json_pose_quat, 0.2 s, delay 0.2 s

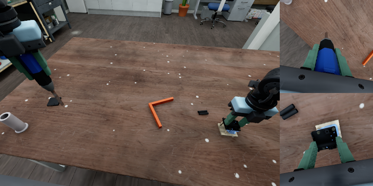R 493 -319 833, 0 0 -100, -2 -100 0, 42. L 441 330 1047, 0 0 -100, 58 -81 0, 33. Base. Head 8 48. Camera 205 11 1270, 66 9 -74, 14 -99 0
{"right": {"position": [0.493, -0.319, 0.833], "rotation": [0.000, -1.000, 0.008, -0.001], "gripper": 0.042}, "left": {"position": [0.441, 0.330, 1.047], "rotation": [0.001, -0.952, -0.307, -0.001], "gripper": 0.033}, "base": [0.000, 0.000, 0.000], "head": [0.138, 0.839]}

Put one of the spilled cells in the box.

{"right": {"position": [0.493, -0.319, 0.832], "gripper": 0.057}, "left": {"position": [0.441, 0.330, 1.048], "gripper": 0.000}}
